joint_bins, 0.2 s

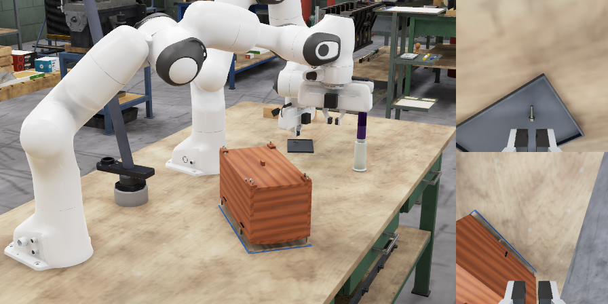R joints 32 46 29 65 -21 75 -37, 545 214 267, -1 0 -100, 100 10 -1, 11. L joints -37 20 -24 150 35 14 -104, 213 746 42, 0 0 -100, 17 99 0, 7. Camera 1131 -1455 757, -46 83 -32, 88 48 -1

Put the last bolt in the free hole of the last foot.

129 129 128 127 126 128 127 36 128 128 128 128 128 128 128 27
